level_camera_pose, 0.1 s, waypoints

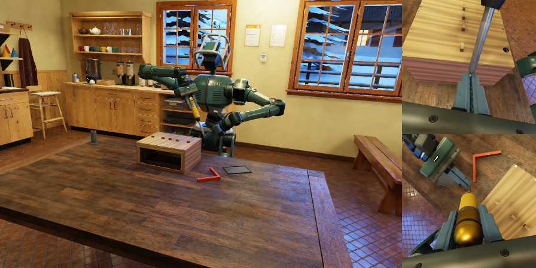R -35 245 1461, 40 89 -21, -83 25 -51, 31. L 49 406 1415, -70 60 38, 47 0 88, 2. Base. Camera 1369, 1 27 96, 100 -5 0
R491561615540589479417525449031 L512601604430560538547500588002 B500500500

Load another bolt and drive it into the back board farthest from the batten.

R492561616540589478408538487000 L512601604430561538547500588000
